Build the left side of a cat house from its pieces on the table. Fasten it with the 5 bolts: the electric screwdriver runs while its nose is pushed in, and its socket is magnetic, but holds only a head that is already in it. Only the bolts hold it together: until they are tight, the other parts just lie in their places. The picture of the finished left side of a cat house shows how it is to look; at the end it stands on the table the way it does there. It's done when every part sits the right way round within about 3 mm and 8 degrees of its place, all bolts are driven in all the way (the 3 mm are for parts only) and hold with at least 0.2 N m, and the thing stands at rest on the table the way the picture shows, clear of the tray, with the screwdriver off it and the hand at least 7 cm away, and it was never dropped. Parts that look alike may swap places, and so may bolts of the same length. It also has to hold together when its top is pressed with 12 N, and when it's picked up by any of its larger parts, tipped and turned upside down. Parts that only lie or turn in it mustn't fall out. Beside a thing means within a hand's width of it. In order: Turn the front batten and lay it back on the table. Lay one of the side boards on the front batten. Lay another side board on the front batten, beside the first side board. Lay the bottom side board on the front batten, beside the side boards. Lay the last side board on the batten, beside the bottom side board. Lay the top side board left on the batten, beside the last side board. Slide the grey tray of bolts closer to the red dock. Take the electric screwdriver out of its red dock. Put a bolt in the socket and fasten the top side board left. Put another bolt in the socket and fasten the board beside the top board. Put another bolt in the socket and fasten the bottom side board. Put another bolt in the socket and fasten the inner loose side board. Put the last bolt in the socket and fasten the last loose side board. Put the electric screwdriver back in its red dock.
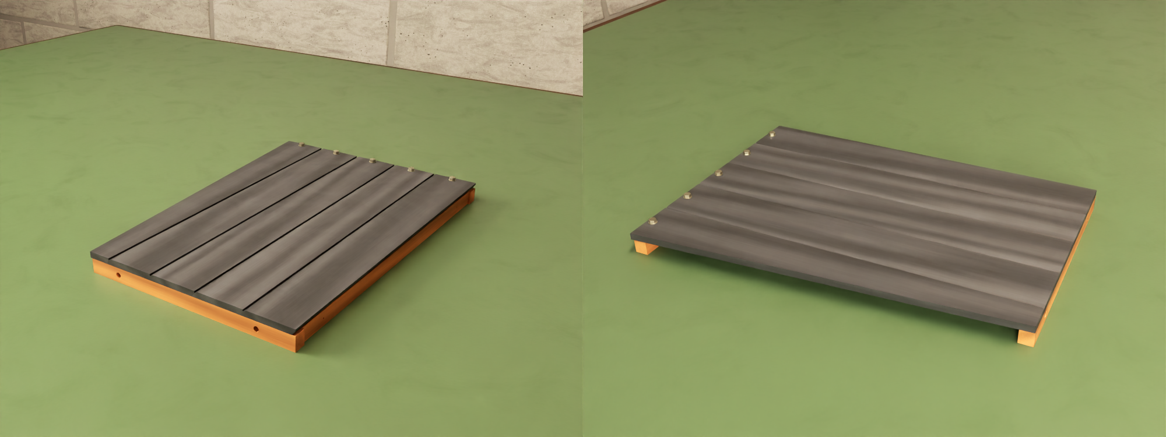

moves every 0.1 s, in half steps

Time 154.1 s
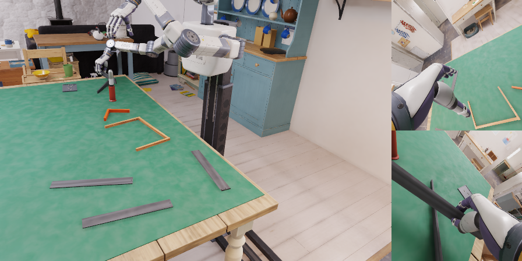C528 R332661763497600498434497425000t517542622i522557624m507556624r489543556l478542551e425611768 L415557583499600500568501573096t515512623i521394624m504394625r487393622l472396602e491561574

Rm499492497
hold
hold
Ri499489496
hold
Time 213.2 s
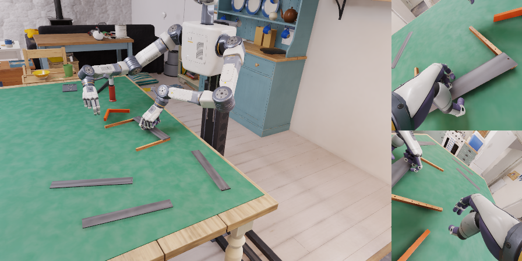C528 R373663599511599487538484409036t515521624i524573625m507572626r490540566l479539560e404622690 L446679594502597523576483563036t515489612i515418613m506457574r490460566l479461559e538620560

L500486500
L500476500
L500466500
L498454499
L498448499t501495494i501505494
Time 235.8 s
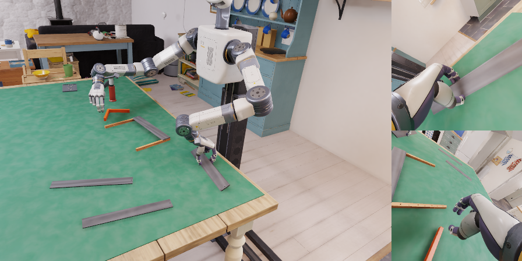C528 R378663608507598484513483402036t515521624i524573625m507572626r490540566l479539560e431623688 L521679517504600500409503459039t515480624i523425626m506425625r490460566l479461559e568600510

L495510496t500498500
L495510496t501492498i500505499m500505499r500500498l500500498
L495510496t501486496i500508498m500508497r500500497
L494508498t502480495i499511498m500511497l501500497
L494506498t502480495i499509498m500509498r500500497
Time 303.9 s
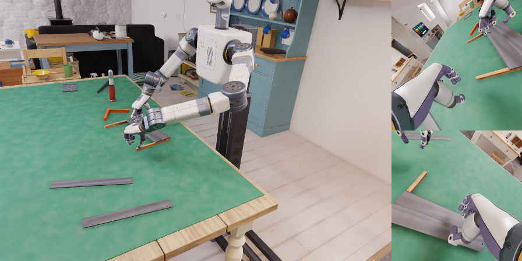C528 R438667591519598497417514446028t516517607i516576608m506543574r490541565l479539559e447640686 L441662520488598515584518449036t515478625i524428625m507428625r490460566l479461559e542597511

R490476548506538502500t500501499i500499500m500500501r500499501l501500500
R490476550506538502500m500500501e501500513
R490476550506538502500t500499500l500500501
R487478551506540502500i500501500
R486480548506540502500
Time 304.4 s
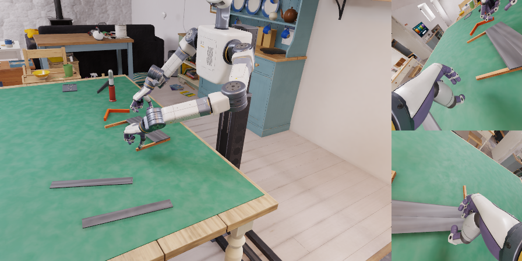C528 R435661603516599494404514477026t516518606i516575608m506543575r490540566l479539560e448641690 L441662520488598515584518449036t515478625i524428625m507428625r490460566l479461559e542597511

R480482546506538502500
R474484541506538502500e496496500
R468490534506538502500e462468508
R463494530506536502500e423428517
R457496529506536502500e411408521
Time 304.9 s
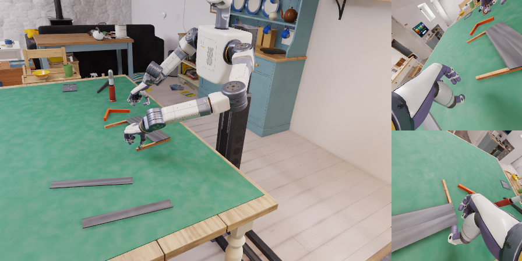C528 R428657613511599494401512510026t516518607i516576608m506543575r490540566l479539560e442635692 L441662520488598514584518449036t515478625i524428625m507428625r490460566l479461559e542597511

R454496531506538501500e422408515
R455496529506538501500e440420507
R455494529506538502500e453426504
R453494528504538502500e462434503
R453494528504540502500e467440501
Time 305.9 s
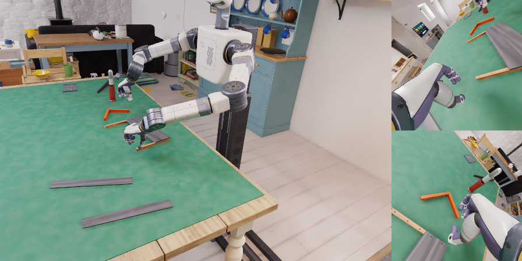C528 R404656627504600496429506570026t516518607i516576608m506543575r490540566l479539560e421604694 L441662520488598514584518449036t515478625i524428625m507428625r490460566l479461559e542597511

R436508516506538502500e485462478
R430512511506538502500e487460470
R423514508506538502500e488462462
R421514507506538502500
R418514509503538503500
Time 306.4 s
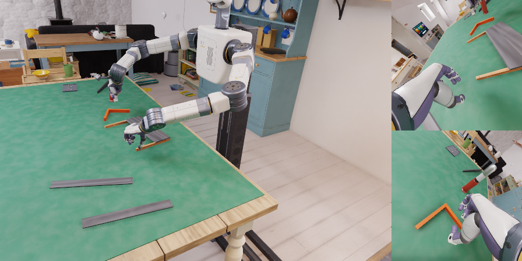C528 R385659631502600500456501590026t516518607i516576608m506543575r490540566l479539560e419596686 L441662520488598514584518449036t515478625i524428625m507428625r490460566l479461559e542597511

R419516507503538503500
R420518505505538504500
R429516504506534502500
R438514504503530503500
R453510504503522503500
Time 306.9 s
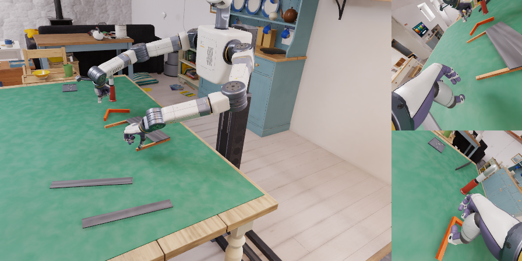C528 R367662633501600503486497599026t516518607i516576608m506543575r490540566l479539560e421597669 L441662520488598514584518449036t515478625i524428625m507428625r490460566l479461559e542597511

R468506504503516503500
R484504502
hold
R500502500500500500500
R500500500
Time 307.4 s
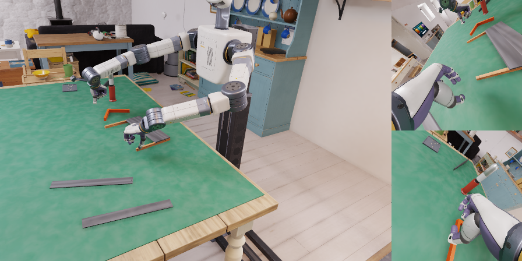C528 R362663634500600504494496600026t516518607i516576608m506543575r490540566l479539560e423597661 L441662520488598514584518449036t515478625i524428625m507428625r490460566l479461559e542597511

hold
hold
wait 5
L501500503501498498500
L501502507
L502506516503500499500
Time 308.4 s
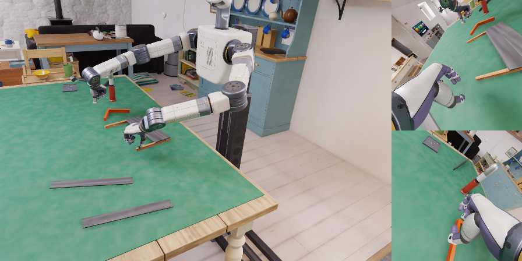C528 R362663633500600504494496600026t516518607i516576608m506543575r490540566l479539560e423597661 L441662521488598515584518449036t515478625i524428625m507428625r490460566l479461559e542596511

L504508526506500501500e509518504
L505510535508498501500e515530506
L508510538510498502500e520536509
L511510541510496502500e524540510
L512508542510494502500e528544512
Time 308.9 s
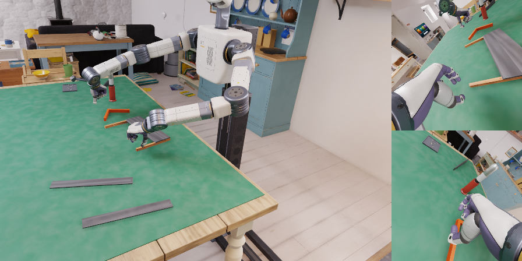C528 R362663633500600504494496600026t516518607i516576608m506543575r490540566l479539560e423597661 L443664529487597521585522452036t515478625i524428625m507428625r490460566l479461559e546603512

L514506543510492502500e533548514
L516502539511490505500e539550516
L521496533511488505500e546550520
L525492524510486507500e552550522
L527488514508482506500e556550526
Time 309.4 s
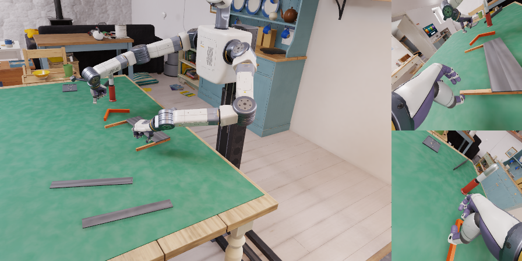C528 R362663633500600504494496600026t516518607i516576608m506543575r490540566l479539560e423597661 L447664538483595528588528461036t515478625i524428625m507428625r490460566l479461559e556615517

L532486503506478507500e560546528
L536482492504476506500e565540530
L541480481502474505500e567534531
L543476471499472506500e567530531
L549474462498470506500e569524532
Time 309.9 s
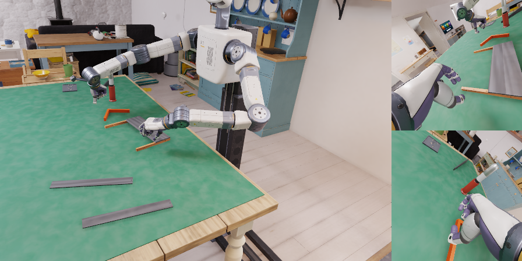C528 R362663633500600504494496600026t516518607i516576608m506543575r490540566l479539560e423597661 L456659536470592525592534483036t515478625i524428625m507428625r490460566l479461559e573625524

L551472457495470507500e569518532
L555470454493470506500e567510531
L555470454491472505500e564506529
L554468456490474504500e558500527
L551468457490474504500e554496525
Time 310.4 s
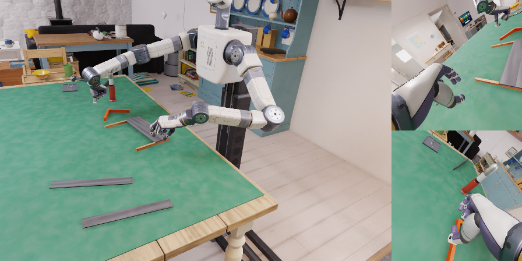C528 R362663633500600504494496600026t516518607i516576608m506543575r490540566l479539560e423597661 L469652524461591511592539504036t515478625i524428625m507428625r490460566l479461559e590628532

L550468458488476503500
L545470465488480502500e544492519
L540472472490484502500
L532476477492486503500
L526480481493488501500
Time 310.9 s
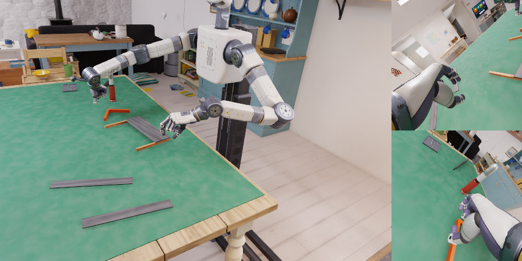C528 R362663633500600504494496600026t516518607i516576608m506543575r490540566l479539560e423597661 L480644515458590496589543516036t515478625i524428625m507428625r490460566l479461559e600626537

L519486486496492500500
L509490493496496500500
L503496497
L500500500500500500500
hold
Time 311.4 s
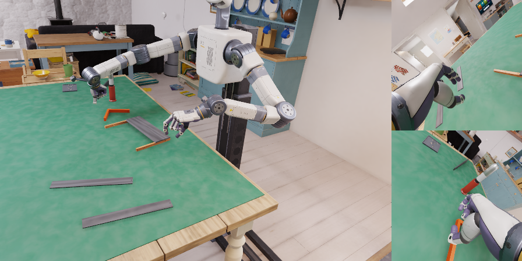C528 R362663633500600504494496600026t516518607i516576608m506543575r490540566l479539560e423597661 L482642513458590492588543518036t515478625i524428625m507428625r490460566l479461559e602626538

hold
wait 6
B500502501
B500508504
B500515507
B500523511
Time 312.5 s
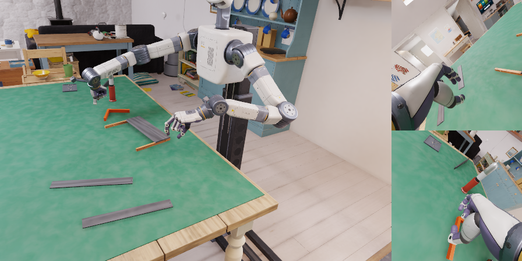C528 R364664629500600504493496600026t516518607i516576608m506543575r490540566l479539560e424597657 L485642510458590491588543519036t515478625i524428625m507428625r490460566l479461559e605626536

B500529514
B500536517
B501542520
B502547522
L502502496 B503552525
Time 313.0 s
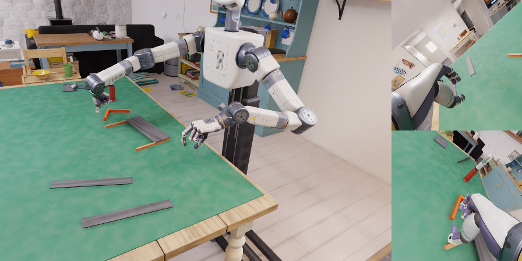C528 R374663604500600504487496599026t516518607i516576608m506543575r490540566l479539560e435597632 L502642492458590489587543524036t515478625i524428625m507428625r490460566l479461559e623626523

B504557527
B506561529
B508565530
B509568532
B511570533
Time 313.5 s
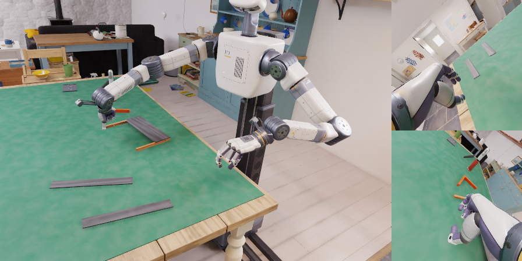C528 R398663552499600504475496597026t516518607i516576608m506543575r490540566l479539560e452597591 L538642456460590485584543534036t515478625i524428625m507428625r490460566l479461559e651626503

B514572534
B516573535
B517572535
B518571535
B520569533
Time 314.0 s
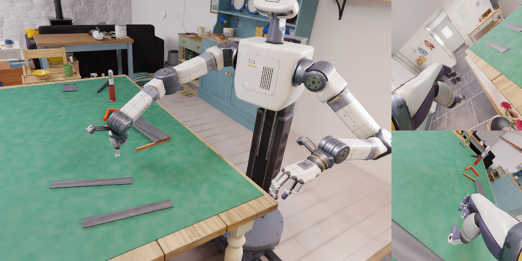C528 R426663496499600504463495593026t516518607i516576608m506543575r490540566l479539560e475597541 L578642419462590480578543544036t515478625i524428625m507428625r490460566l479461559e684626480

B522567532
B522563531
B523560531
B523555529
B522551526
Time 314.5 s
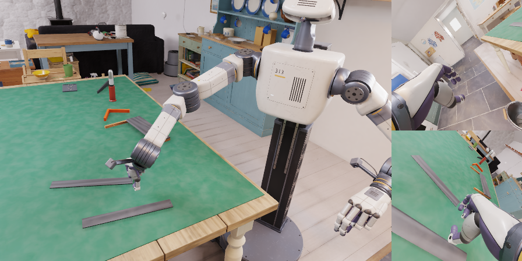C528 R454663447498600504453495588026t516518607i516576608m506543575r490540566l479539560e497597498 L613642388464590475573543553036t515478625i524428625m507428625r490460566l479461559e712626460

B520546524
B519541521
B518535518
B515528515
B512523513
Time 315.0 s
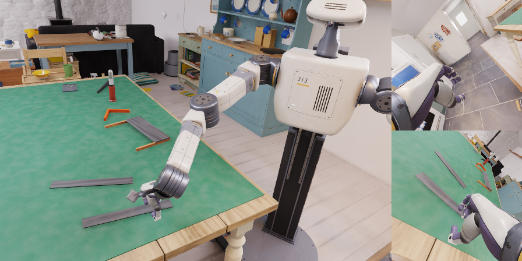C528 R473663416498600504446495584026t516518607i516576608m506543575r490540566l479539560e513597470 L636642368466590473569543559036t515478625i524428625m507428625r490460566l479461559e729626448

B509516509
B506510506
hold
hold
hold
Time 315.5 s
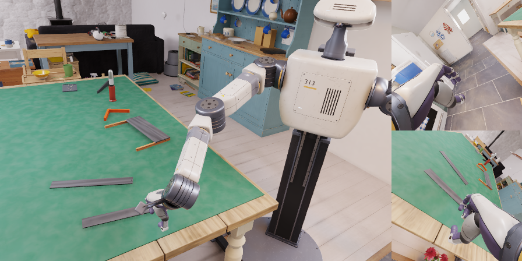C528 R478663408498600504445495583026t516518607i516576608m506543575r490540566l479539560e517597463 L642642364467590472567543560036t515478625i524428625m507428625r490460566l479461559e733626446

hold
hold
hold
hold
hold
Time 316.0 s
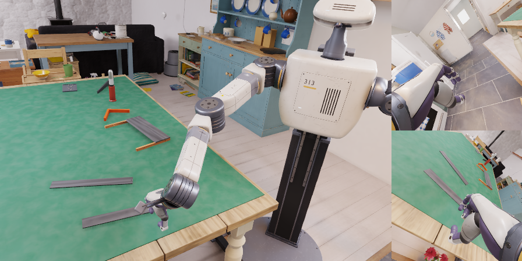C528 R478663408498600504445496583026t516518607i516576608m506543575r490540566l479539560e516597463 L642642364467590472568543560036t515478625i524428625m507428625r490460566l479461559e733626446

hold
hold
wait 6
Rt501498503i500503505m500500503
Rt501492512i501511514m499500518
Rt500482517i503524516m498519540
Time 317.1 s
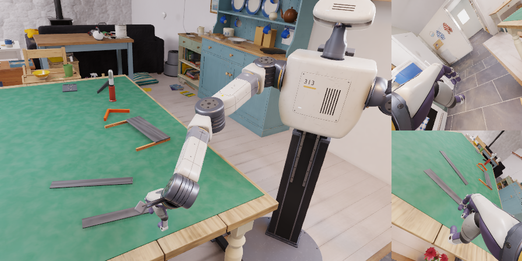C528 R478663408498600504445496583031t517516611i516581614m506542580r490540566l479539560e516597463 L642642364467590472568543560036t515478625i524428625m507428625r490460566l479461559e733626446

Rt497475513i505527509m500550545
Rt498480505i506516503m501560531
Rt500488499i505505500m502544510
Rt500495499m501520500
hold
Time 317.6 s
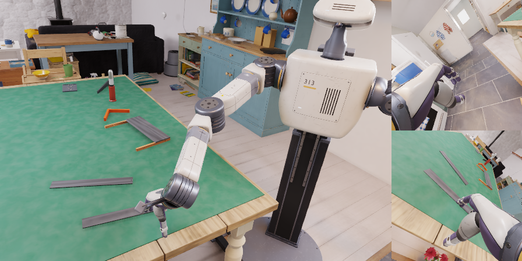C528 R478663408498600504445496583096t516489623i523605625m506604625r490540566l479539560e516597463 L642642364467590472568543560036t515478625i524428625m507428625r490460566l479461559e733626446

hold
Rm500501500
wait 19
R498502506t500511501i500488500m500488500
R492502514499502502500
R484506528499504502500t500514501i500489500m500488500
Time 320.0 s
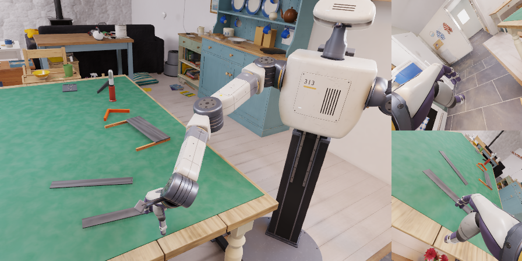C528 R477664410497600503445495584081t515498624i523593625m506595625r490540566l479539560e515597464 L642642364467590472567543560036t515478625i524428625m507428625r490460566l479461559e733626446

R476510542499506502500t500512500i500489500m500488500
R467516558497508501500t500512500i500487500m500488500
R456518573497510501500t500512500i500488500m500488500
R452518582498512499500t500501500i500501500m500499500
R451516584500514500500t500506500i500499500m500498500r500501499l500500499
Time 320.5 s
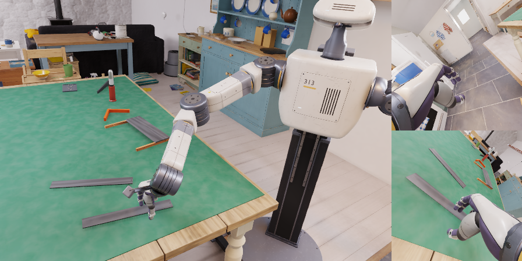C528 R467668427496600502452496588055t515512625i523581626m506582625r490540566l479539560e504600478 L642642364467590472568543560036t515478625i524428625m507428625r490460566l479461559e733626446

R456518577501514498500t501510499i500496500m500496499r500500497l500500497
R464516565501512498500t501513499i500493500m500493499l501500497e475498544
R472512551502510496500t501511498i500493499m500493499r500500497
R478508536503508499500t500509499i500493499m500493499r500500497l501501497
R487506521503506499500t499494501i500501500m500500501r500500502l500500502
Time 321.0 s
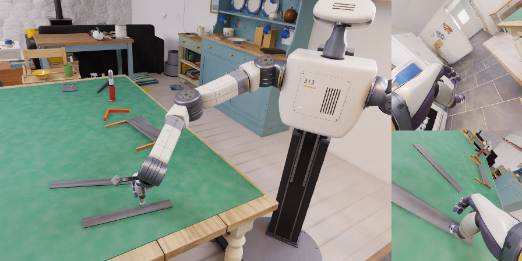C528 R459671441498600504461496592030t516527623i523572625m506573624r491540562l479540556e498600489 L642642364467590472568543560036t515478625i524428625m507428625r490460566l479461559e733625446

R494502508r500500502
Rl499500503
Rr500500502l500500502
Rl500500501
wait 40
R500504500
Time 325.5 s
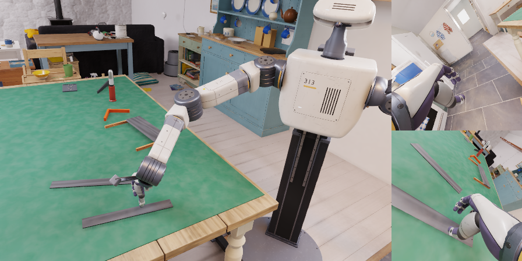C528 R459671441498600504461496592043t515518624i523576625m506576625r491540566l479539560e498600489 L642642364467590472568543560036t515478625i524428625m507428625r490460566l479461559e733625446

R501510498
R503518499
R503524499
R502526501
R500524500
